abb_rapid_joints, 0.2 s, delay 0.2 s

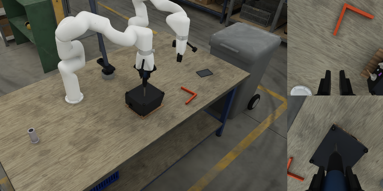R joints 3 7 32 97 -4 77 89, 485 -47 309, 1 0 -100, -80 -60 -1, 34. L joints 7 -19 -3 131 -1 67 33, 440 308 259, 2 -1 -100, 49 -87 1, 14. Camera 1377 -847 1172, -57 50 -65, 66 75 1
T_ROB_R: MoveAbsJ [3.3,6.6,32.4,96.9,-3.8,77.0,89.4], vmax, fine, tool0;
T_ROB_R: g_MoveTo 34.0;
T_ROB_L: MoveAbsJ [7.0,-18.9,-3.4,131.1,-0.9,66.9,33.1], vmax, fine, tool0;
T_ROB_L: g_MoveTo 14.0;

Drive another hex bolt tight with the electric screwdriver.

T_ROB_R: MoveAbsJ [8.0,4.7,36.6,98.6,-2.7,77.0,87.7], vmax, fine, tool0;
T_ROB_R: g_MoveTo 0.0;
